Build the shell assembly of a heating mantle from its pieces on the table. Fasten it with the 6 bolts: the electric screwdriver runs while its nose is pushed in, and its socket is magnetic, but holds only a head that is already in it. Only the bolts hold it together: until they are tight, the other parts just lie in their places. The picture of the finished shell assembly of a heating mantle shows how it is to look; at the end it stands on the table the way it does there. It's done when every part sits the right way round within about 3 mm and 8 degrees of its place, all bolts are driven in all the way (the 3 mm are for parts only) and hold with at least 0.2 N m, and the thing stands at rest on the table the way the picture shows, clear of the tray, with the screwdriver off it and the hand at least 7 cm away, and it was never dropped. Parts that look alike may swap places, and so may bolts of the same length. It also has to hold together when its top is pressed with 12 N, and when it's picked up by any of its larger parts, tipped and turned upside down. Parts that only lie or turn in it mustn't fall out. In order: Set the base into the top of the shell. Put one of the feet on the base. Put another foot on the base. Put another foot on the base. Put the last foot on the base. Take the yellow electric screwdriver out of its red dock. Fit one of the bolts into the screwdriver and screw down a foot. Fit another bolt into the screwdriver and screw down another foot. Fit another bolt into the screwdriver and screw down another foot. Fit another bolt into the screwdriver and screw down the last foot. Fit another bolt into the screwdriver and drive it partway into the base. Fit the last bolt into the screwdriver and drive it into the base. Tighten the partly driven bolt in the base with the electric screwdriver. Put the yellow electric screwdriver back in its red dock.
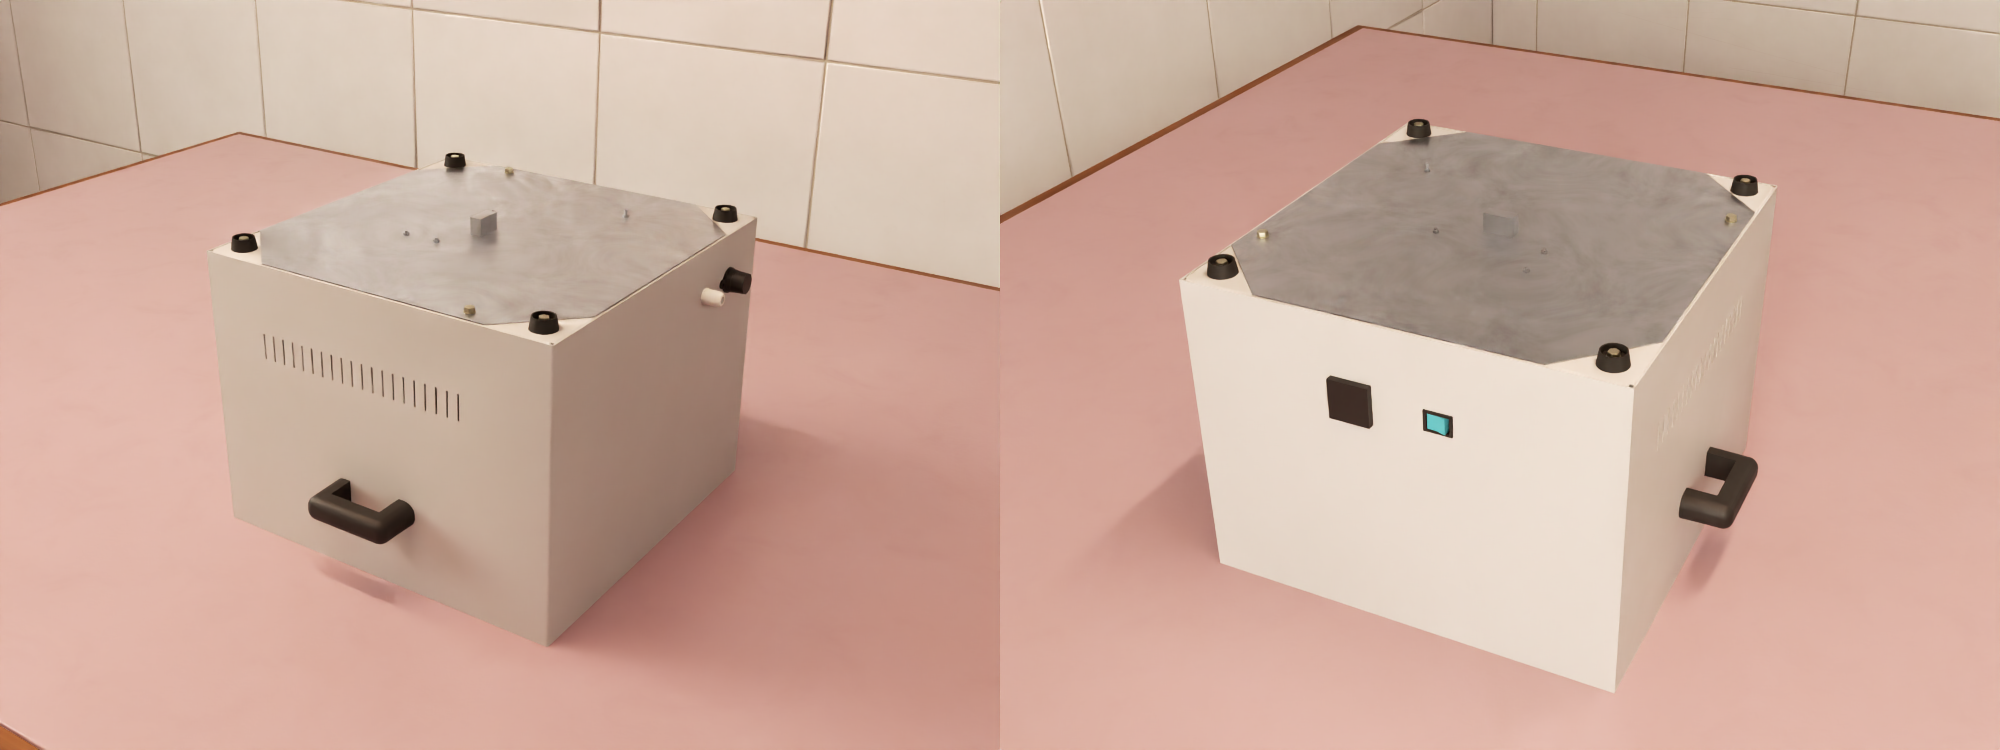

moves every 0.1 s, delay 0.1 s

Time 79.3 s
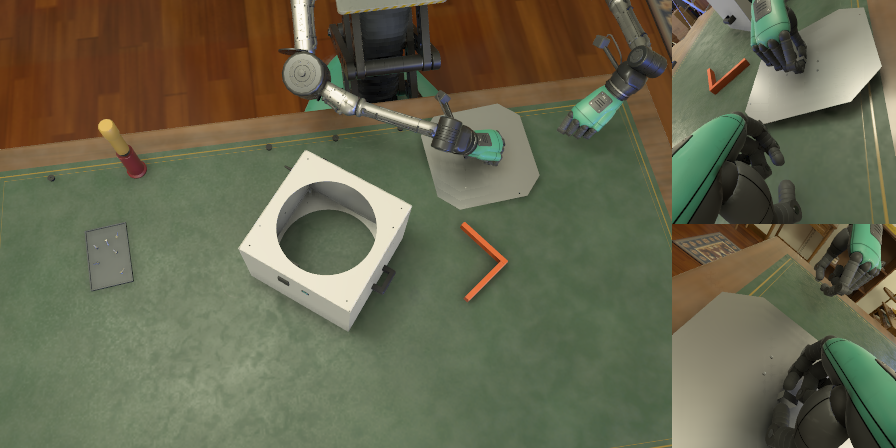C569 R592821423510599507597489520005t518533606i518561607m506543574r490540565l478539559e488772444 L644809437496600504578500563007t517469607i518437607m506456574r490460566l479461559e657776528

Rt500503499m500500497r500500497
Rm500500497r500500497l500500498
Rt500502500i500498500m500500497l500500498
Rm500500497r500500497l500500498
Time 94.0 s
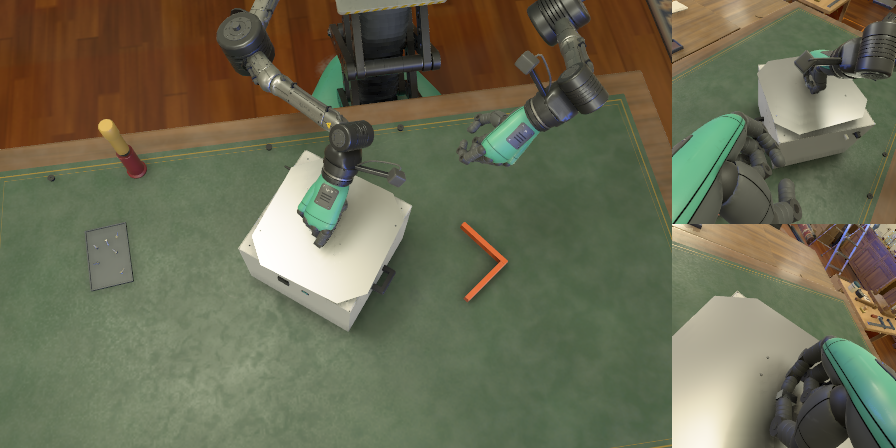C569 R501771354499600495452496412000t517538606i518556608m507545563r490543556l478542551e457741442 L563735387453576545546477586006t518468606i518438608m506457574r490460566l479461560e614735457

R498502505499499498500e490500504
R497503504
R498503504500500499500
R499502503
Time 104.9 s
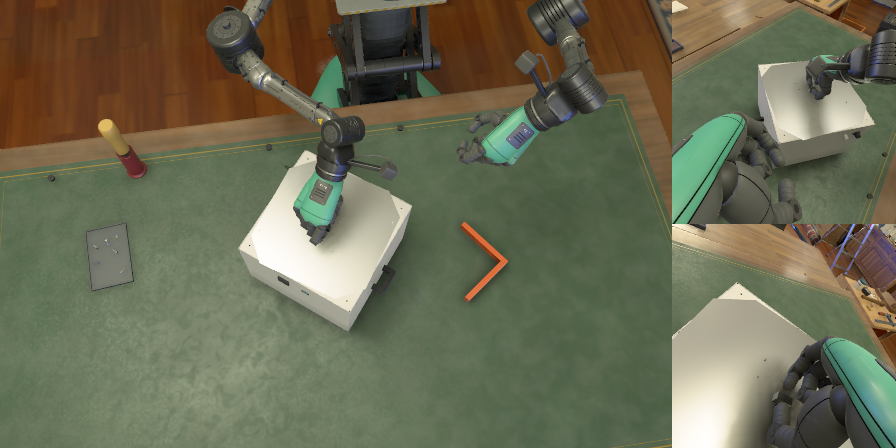C569 R500772357502600495452496412005t517533606i518562608m506544574r490541566l479539559e453742443 L563735387453576545546477586006t518468606i518438608m506457574r490460566l479461560e614736457

R503458535501507501500e495482504
R503462540502507501500
R500466542502507500500
R496473544502507500500e488485508
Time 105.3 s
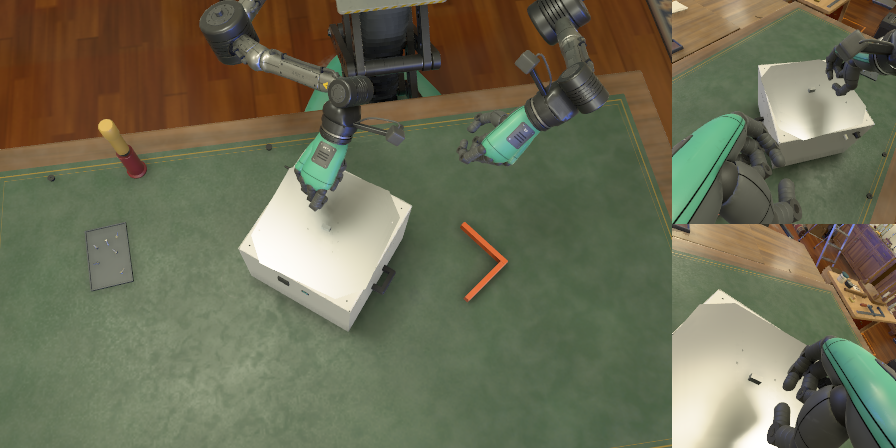C569 R501756370501600495445497416005t517533606i518562608m506544574r490541566l479539559e451736445 L563735387453576545546478586006t518468606i518438608m506457574r490460566l479461560e614735457

R489482547502507501500e478479515
R482493545503507501500e473478521
R476514530503507500500e474487522
R474527511503507500500e479495519
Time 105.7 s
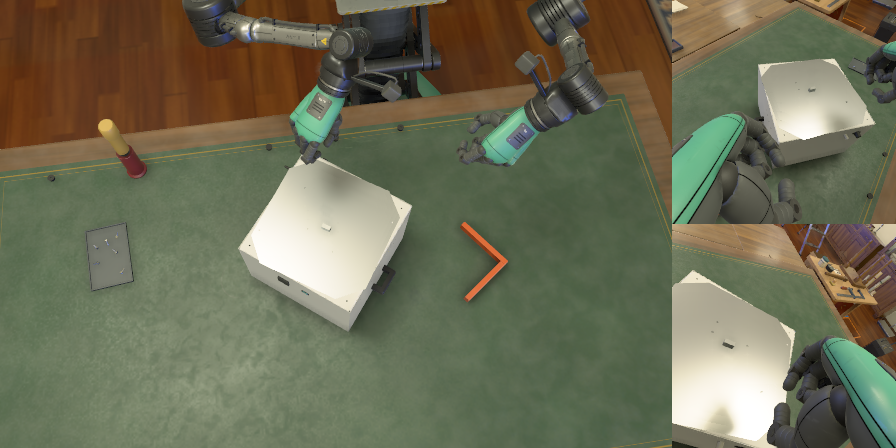C569 R497749388500600497437498422005t517532606i518562608m506544574r490541566l479539559e442729451 L563736387453575546546477586006t518468606i518438608m506457574r490460566l479461560e614736457

R476536495503507500500
R482533485502506500500
R489525485501504501500
R495515490
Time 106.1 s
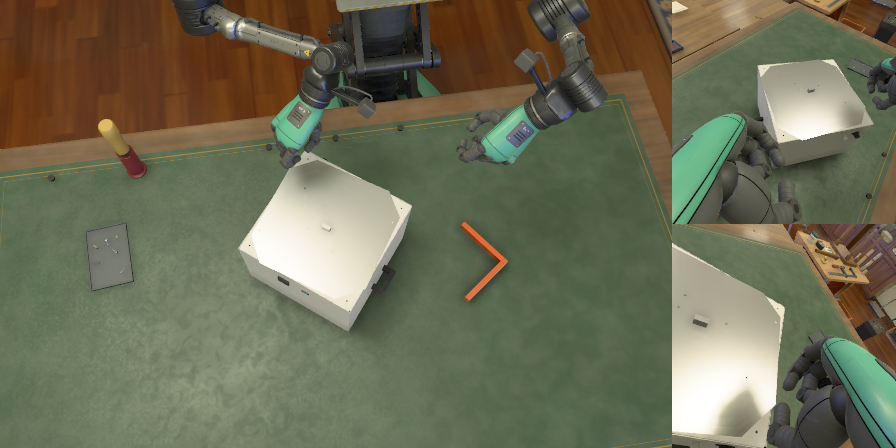C569 R487761388500600500430500428005t517532606i518562608m506544574r490541566l479539559e437730455 L563735387453576545546478586006t518468606i518438608m506457574r490460566l479461560e614734458

R498505497500501500500
hold
hold
hold
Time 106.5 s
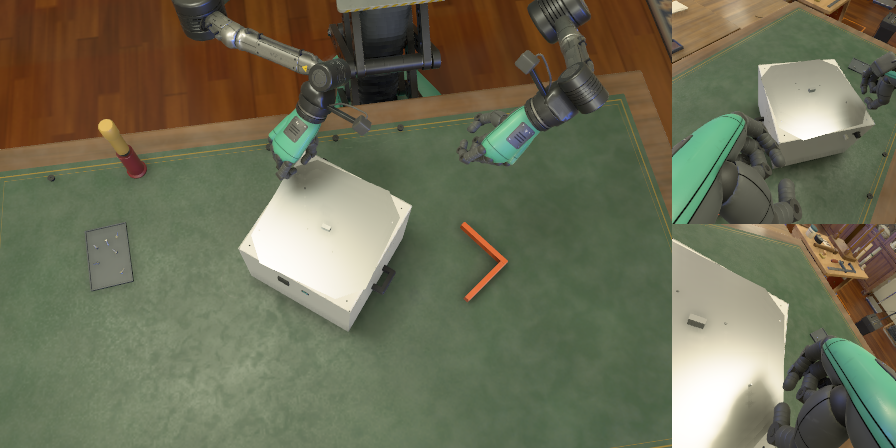C569 R486765386500600500429500430005t517532606i518562608m506544574r490541566l479539559e437731455 L563735387453576545546478586006t518468606i518438608m506457574r490460566l479461560e614734458

hold
hold
hold
hold
hold
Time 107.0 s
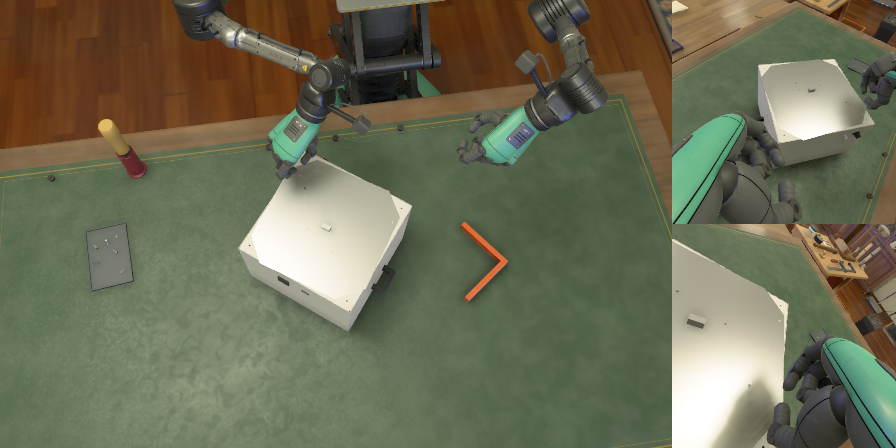C569 R486765386500600500429500430005t517532606i518562608m506544574r490541566l479539559e437731455 L563735387453576545546478586006t518468606i518438608m506457574r490460566l479461560e614734458

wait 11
R501501498
R502504496
R504509491
R506514485
R507517483
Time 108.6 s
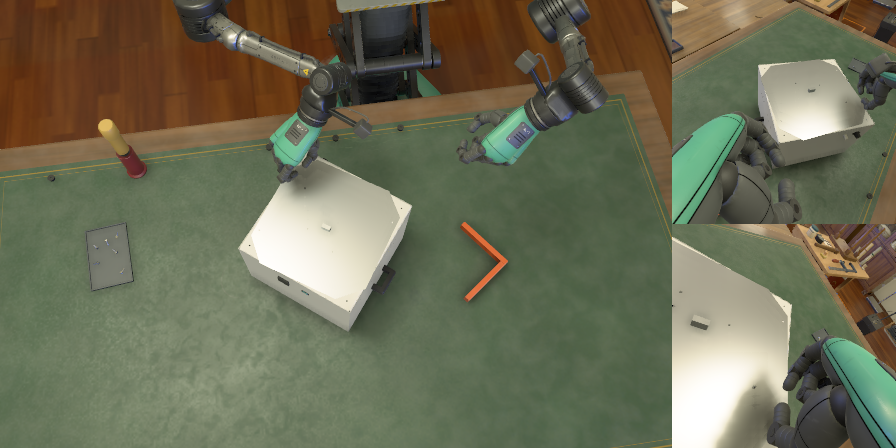C569 R487768383500600501429500430005t517532606i518562608m506544574r490541566l479539559e439732453 L563735387453576545546478586006t518468606i518438608m506457574r490460566l479461560e614734458

R506517487499500500500
R503513493
R501508498
R500505500
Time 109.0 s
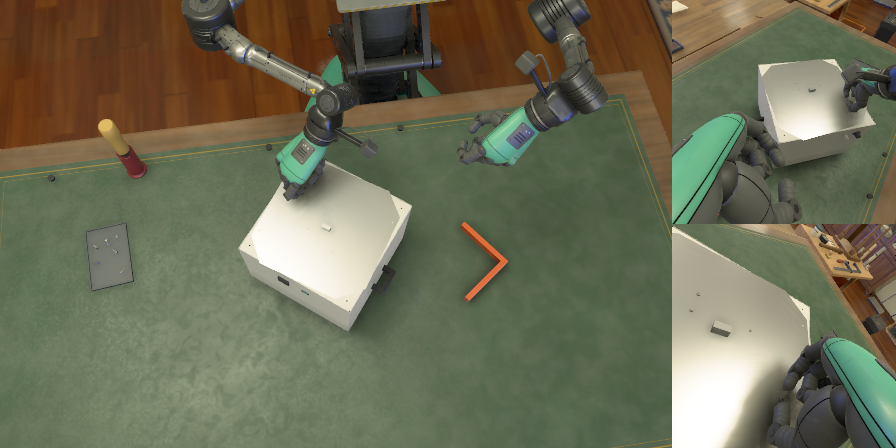C569 R489774378500600500429500430005t517532606i518562608m506544574r490541566l479539559e442735451 L563735387453576545546478586006t518468606i518438608m506457574r490460566l479461560e614734458

hold
hold
hold
hold
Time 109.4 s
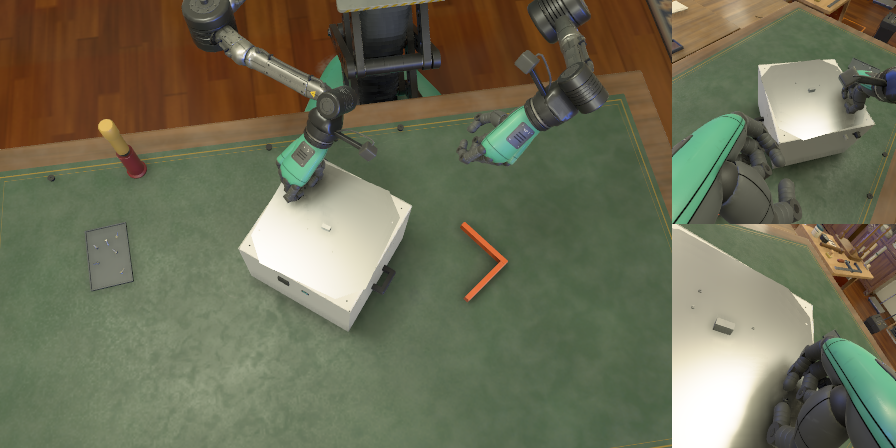C569 R489775378500600500429500430005t517532606i518562608m506544574r490541566l479539559e441735451 L563735387453576545546478586006t518468606i518438608m506457574r490460566l479461560e614734458

hold
R501500501
R501501501
R500502501
hold
R500500500
hold
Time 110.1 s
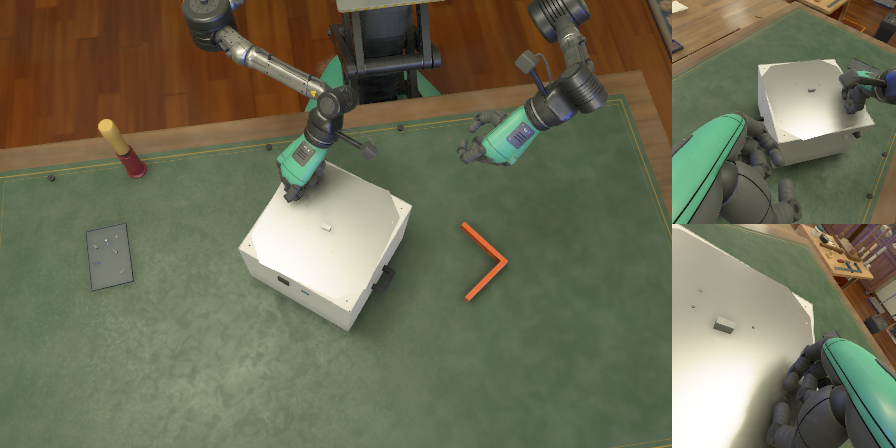C569 R489776378500600500429499430005t517532606i518562608m506544574r490541566l479539559e441735451 L563735387453576545546478586006t518468606i518438608m506457574r490460566l479461560e614734458

Ri500500501
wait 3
R500500500
hold
hold
R500499500
R500498501
R499498501
R498499501
R498500501
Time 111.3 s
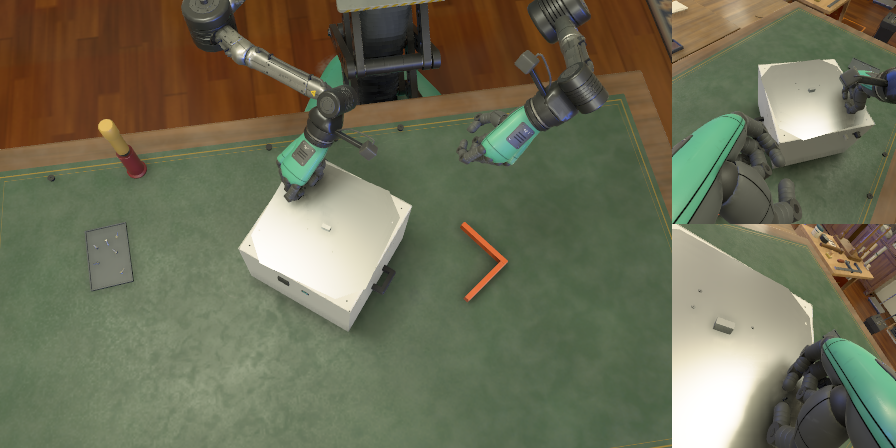C569 R489775378500600500429500430005t517532606i518562608m506544574r490541566l479539559e441735451 L563735387453576545546478586006t518468606i518438608m506457574r490460566l479461560e614734458

hold
hold
R500500500
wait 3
Rt500504500i500496499
Rt500502500i500497499m500500499r500500499
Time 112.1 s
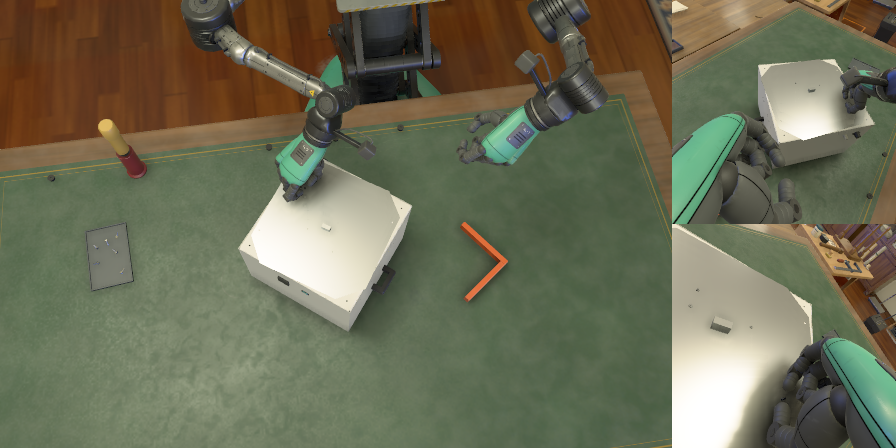C569 R489775378500600500429500430005t517533606i518561608m506544574r490541566l479539559e441735451 L563735387453576545546478586006t518468606i518438608m506457574r490460566l479461560e614734458

Rt501503499i501497498m500500497r500500497l500500498
Ri501498499
Ri500498499m500500497r500500497l500500497
Rm500500497r500500497
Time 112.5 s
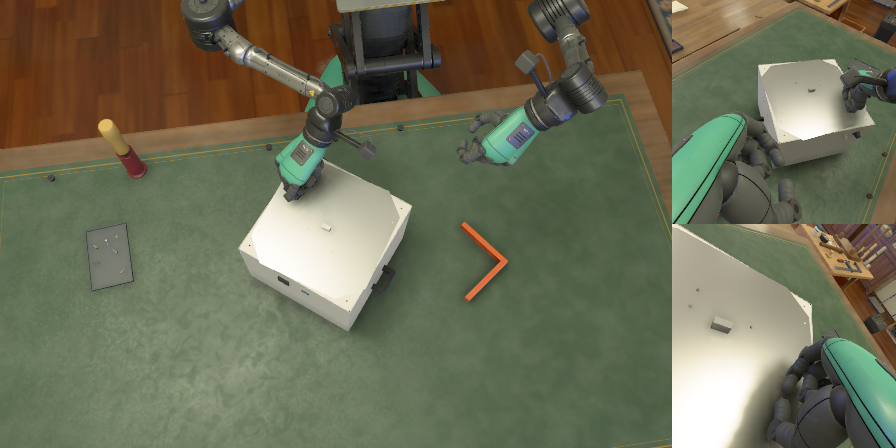C569 R489776378500600500429500430000t518536605i519558607m506544571r490541563l479539557e441735451 L563735387453576545546478586006t518468606i518438608m506457574r490460566l479461560e614734458

R500500500t500501500i500499500m500500497l500500498
Ri500499500m500500497r500500497l500501498
Rt500501500m500500497r500501498
R500500501t500502500i500499500
Ri500499500r500501499l500500499
Ri500499500l500500499
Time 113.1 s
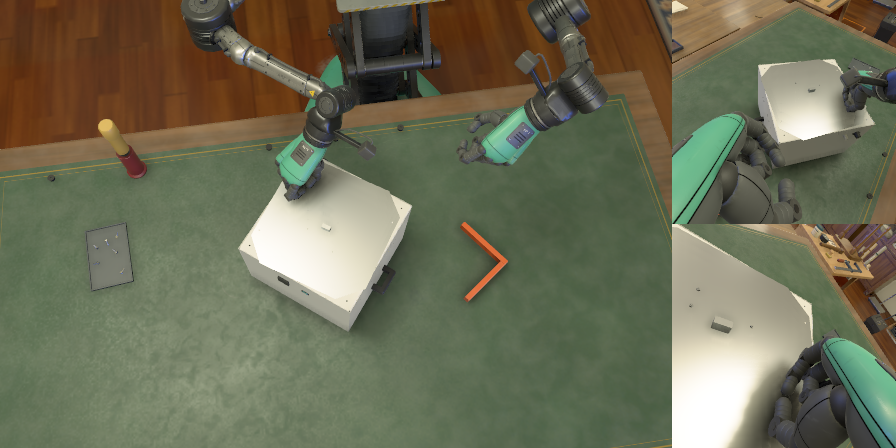C569 R489776378500600500429500430000t518538605i519556606m506544566r490541560l479540554e441735451 L563735387453576545546478586006t518468606i518438608m506457574r490460566l479461560e614734458

Ri500499500
Rt500501500i500499500
R500500500i500499500
Ri500499500
Rt499501500i500498500
R500500500
R500501500t500502500
Rt500502499
hold
Ri500498500
R500500500
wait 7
R501501501
R503501502
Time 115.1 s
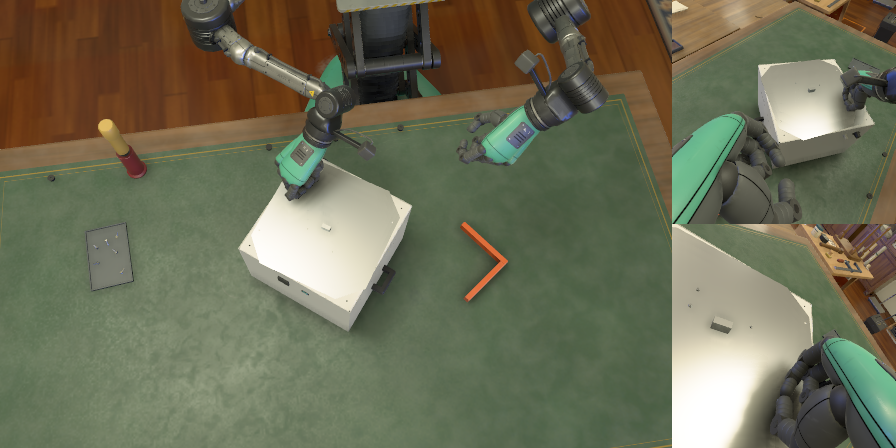C569 R488776378500600500429499430000t518539606i519554607m506544566r490542559l478540553e441735451 L563735387453576545546478586006t518468606i518438608m506457574r490460566l479461560e614734458

R504501502
R505501502t500502500
R505501502
R506501502
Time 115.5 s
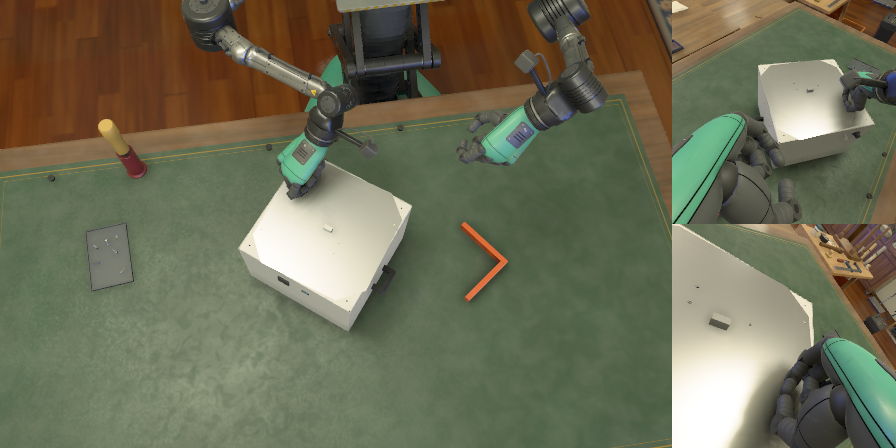C569 R490776379500600499429499430000t518541605i519554608m506544566r490542559l478540553e441735451 L563735387453576545546478586006t518468606i518438608m506457574r490460566l479461560e614734458

R506501501i500497499
R505501501
R504501502
R505501502
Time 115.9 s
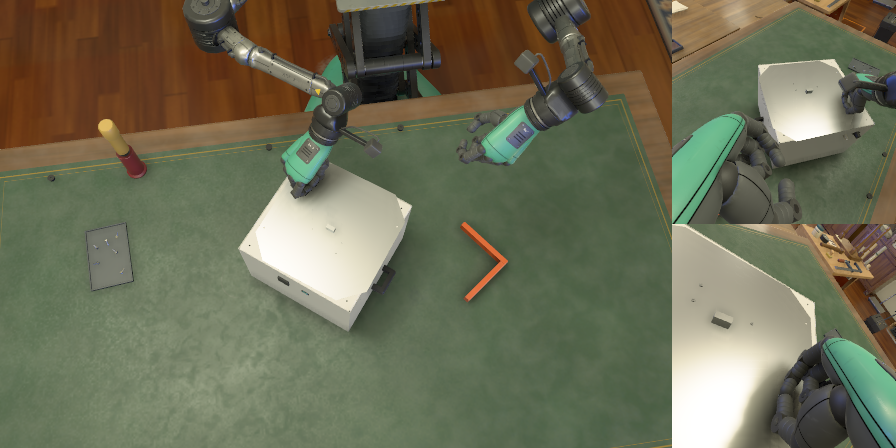C569 R492776380500600500429500430000t517541605i519554608m506544566r490542559l478540553e442735450 L563735387453576545546478586006t518468606i518438608m506457574r490460566l479461560e614734458

R504501501t500502499
hold
hold
hold
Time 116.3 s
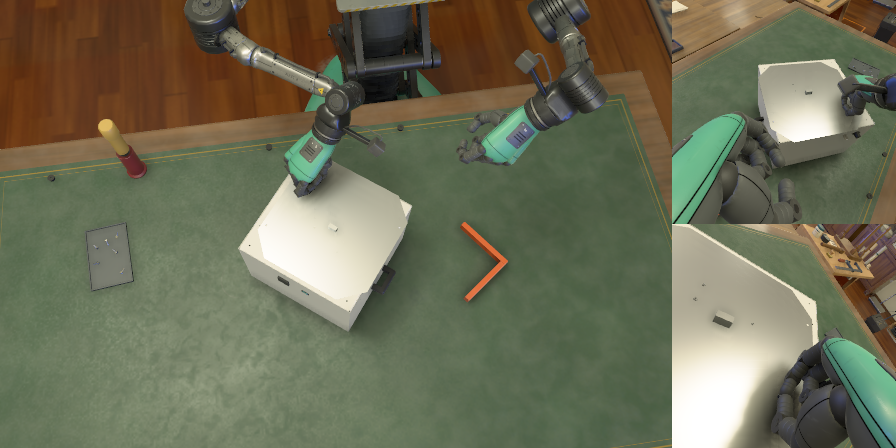C569 R493776380500600500429500430000t517541605i519554607m506544566r490542559l478540553e443735450 L563735387453576545546478586006t518468606i518438608m506457574r490460566l479461560e614734458

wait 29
Rt500501500i500499500
Rt500499500i500501500
Rt500498500i500502500
Rt500497500i500503500
Rt500497500i499503500
Rt500494500i499507500m500500501r500500501l500500501
Rt500495501i498508501m500500504r500500502l500500502
Rt500496501i499508501m500500506r500501503l500500503
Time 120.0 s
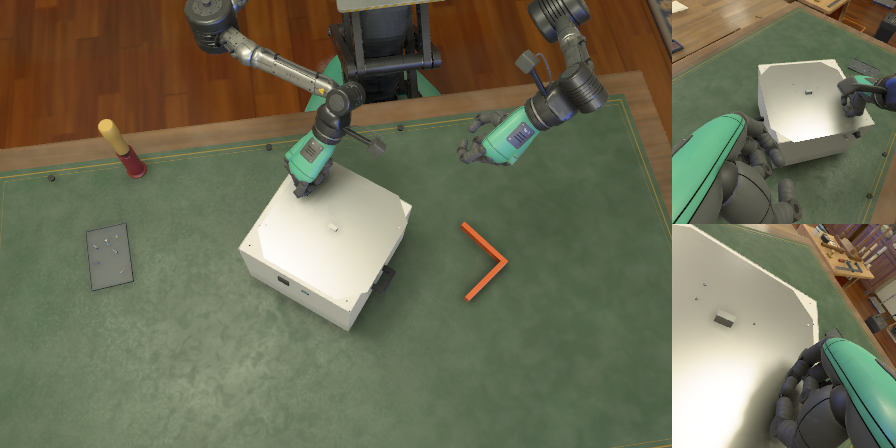C569 R493776380500600500429500430000t517536605i518558607m506544567r490542559l478540554e443735450 L563735387453576545546478586006t518468606i518438608m506457574r490460566l479461560e614734458

Rt500498501i499506501m500500506r500499505l500499504
Ri499504501l500499504
Rt500499500m500500502r500498504
hold
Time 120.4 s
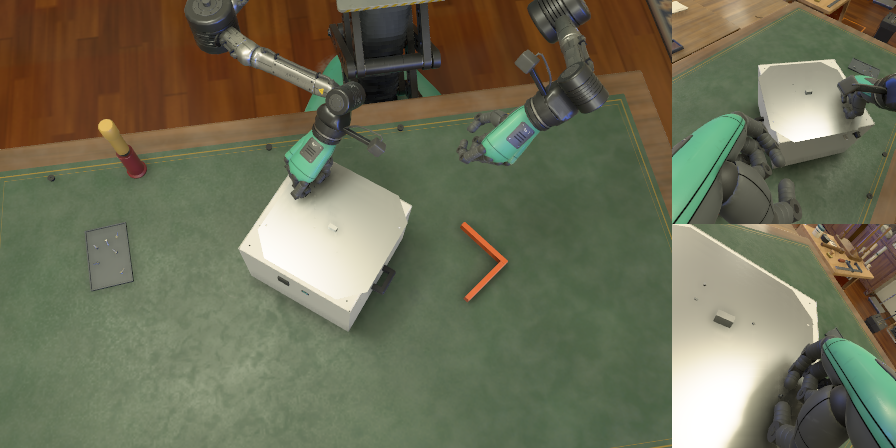C569 R493776380500600500429499430006t517533606i518564607m506543573r490541564l478539558e443735450 L563735387453576545546478586006t518468606i518438608m506457574r490460566l479461560e614734458

Rt500502499i500498500m500500499r500500499l501500500
Rt501503499m500500497r500500497l501500497
Ri501497499
Rm500500497r500500497
Ri500499500m500500497r500500497l500500498
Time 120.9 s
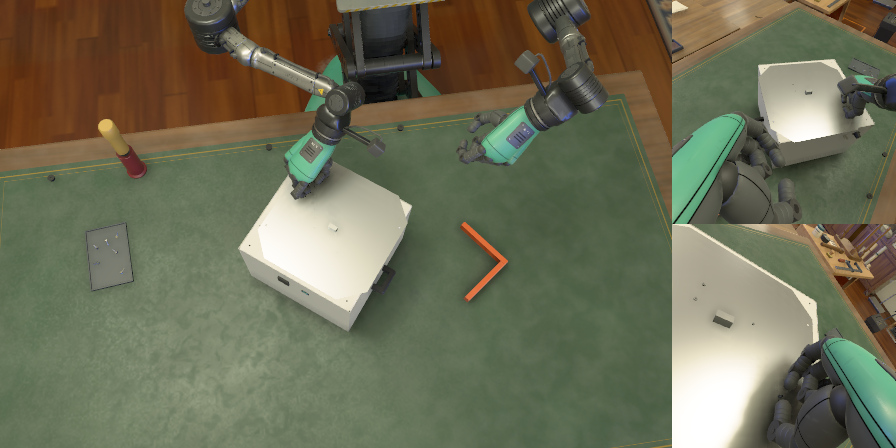C569 R493776380500600500429500430002t518535605i518562606m506543570r490540563l479539556e443735450 L563735387453576545546478586006t518468606i518438608m506457574r490460566l479461560e614734458

Rm500500497l500501498
R500495500m500500497r500501498
R500489500t500496501i500500501m500500506r500500505l500499504
R503481491500496500500m500500506l500499505
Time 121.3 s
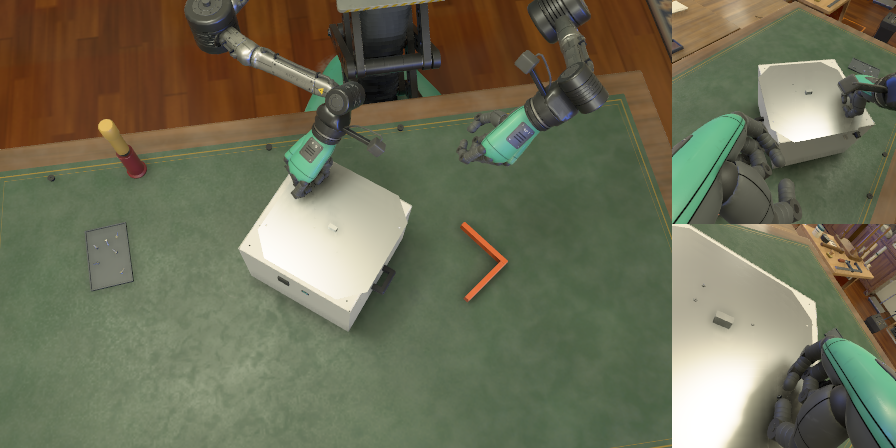C569 R493774380500600500429500430002t518535605i518562607m506543568r490541561l479540555e443735450 L563735387453576545546478586006t518468606i518438608m506457574r490460566l479461560e614734458

R508475476500489500500m500500506
R512478466500485500500r500500502
R511485464500484500500
R509492470500486500500e514494492
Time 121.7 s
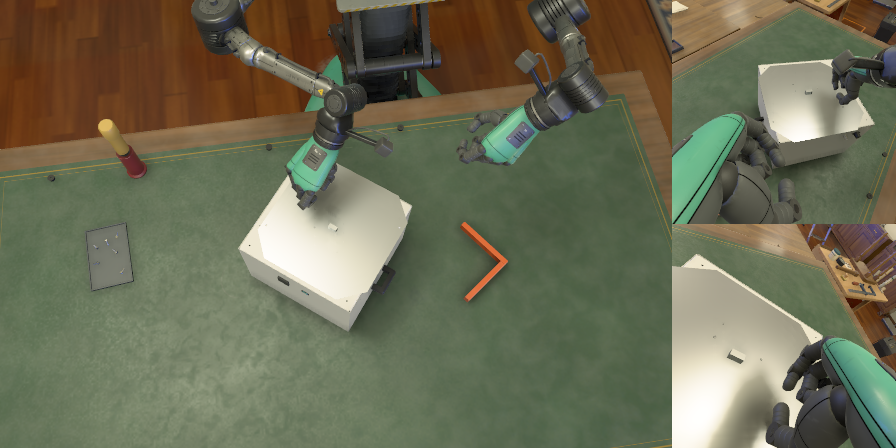C569 R497766368500600501443500418006t518532606i518562608m506543574r490540566l479539559e449732446 L563735387453576545546478586006t518468606i518438608m506457574r490460566l479461560e614734458

R506496479499490500500
R503498489499495500500
R502498496499498500500
R500499500
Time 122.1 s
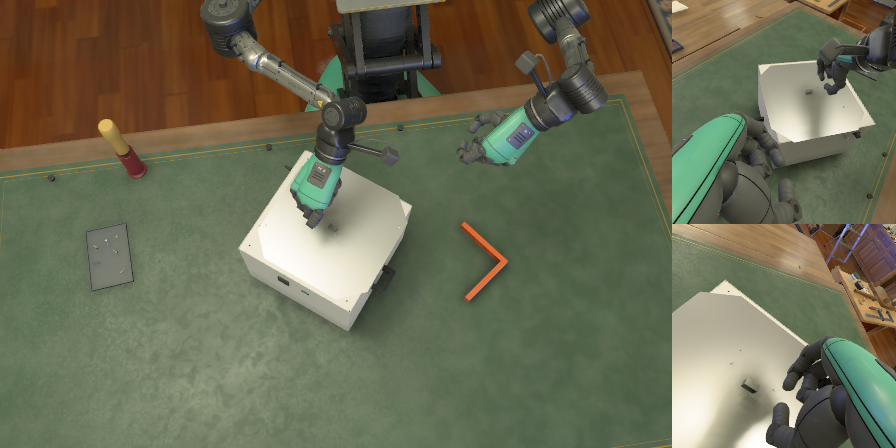C569 R499764362499600500451500413006t518532606i518562608m506543574r490540566l479539559e452731445 L563735387453576545546478586006t518468606i518438608m506457574r490460566l479461560e614735457

hold
hold
hold
hold
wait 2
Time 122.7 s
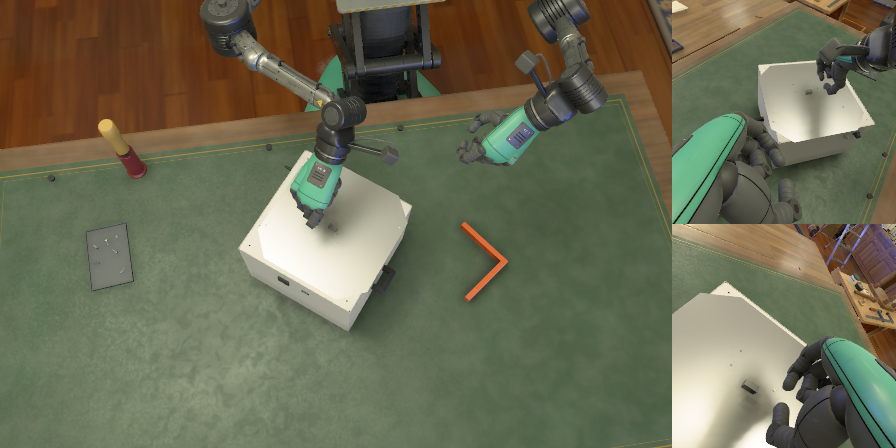C569 R498765362499600500451500413006t518532606i518562608m506543574r490540566l479539559e452731445 L563735387453576545546478586006t518468606i518438608m506457574r490460566l479461560e614735457

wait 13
R501501499
R503503497
R506507494
R509511491
R510513489
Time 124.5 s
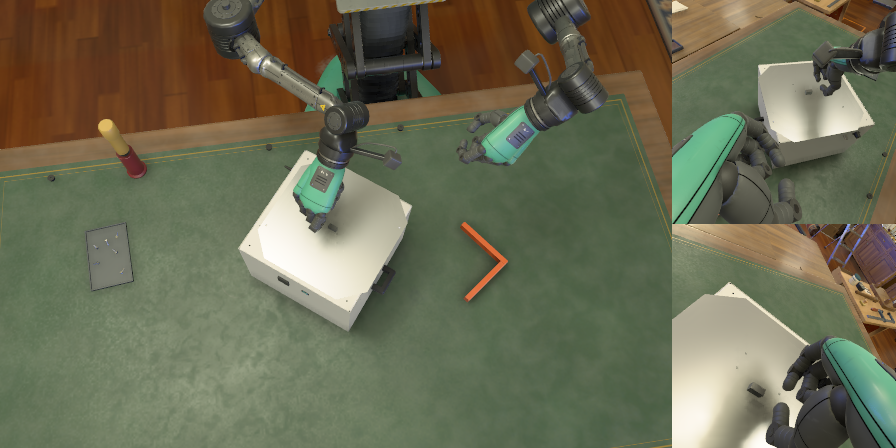C569 R501767360499600500451500413006t518532606i518562608m506543574r490540566l479539559e455732443 L563735387453576545546478586006t518468606i518438608m506457574r490460566l479461560e614735457

R509514489
R506514492
R503515496
R500512498
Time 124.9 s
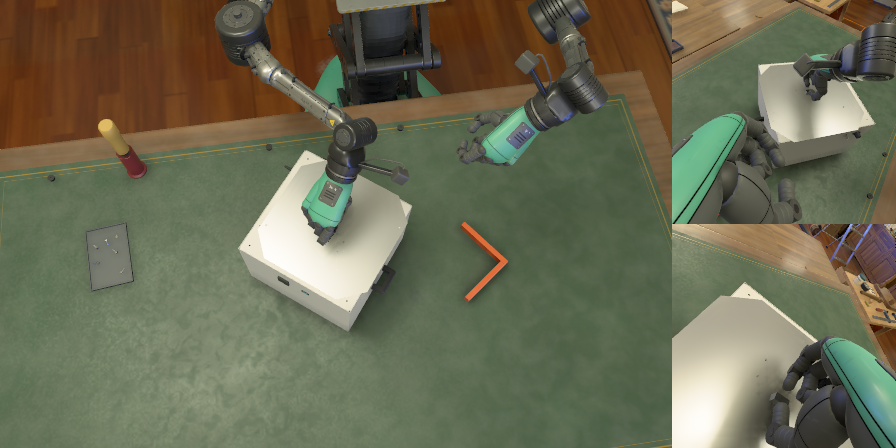C569 R504773356499600500451500413006t518532606i518562608m506543574r490540566l479539559e459734442 L563735387453576545546478586006t518468606i518438608m506457574r490460566l479461560e614735457

R499508500
R499503500
hold
hold
hold
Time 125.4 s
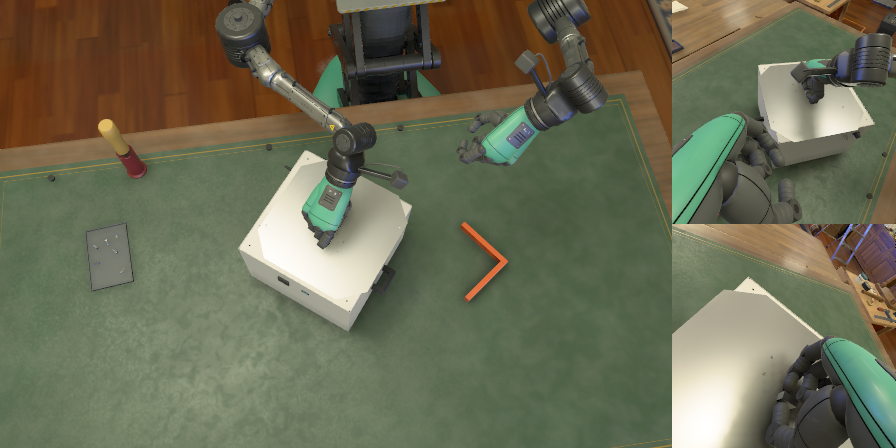C569 R503776356499600500451500413005t518532606i518562607m506543574r490540566l479539559e459735442 L563735387453576545546478586006t518468606i518438608m506457574r490460566l479461560e614735457

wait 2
R500500499i499500501
R499500497
R498500497
R498500497
R498500496t499501500
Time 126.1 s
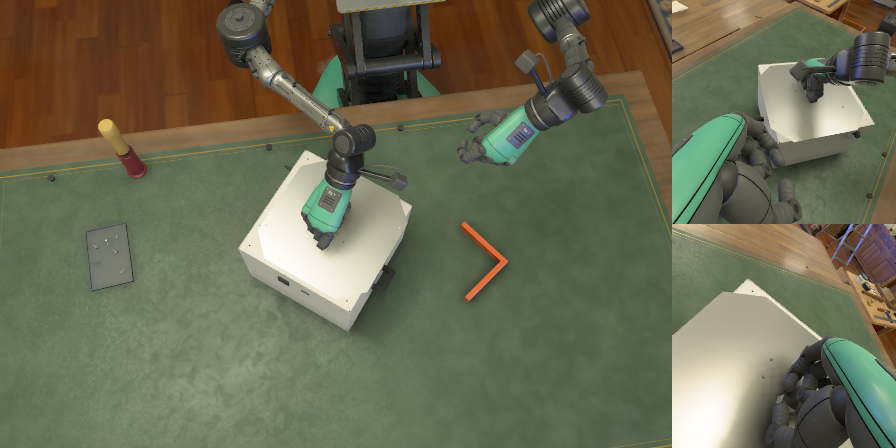C569 R503775355499600500451500413006t518532606i518561608m506543574r490540566l479539560e459735442 L563735387453576545546478586006t518468606i518438608m506457574r490460566l479461560e614735457

R498501496
Ri500500499
hold
hold
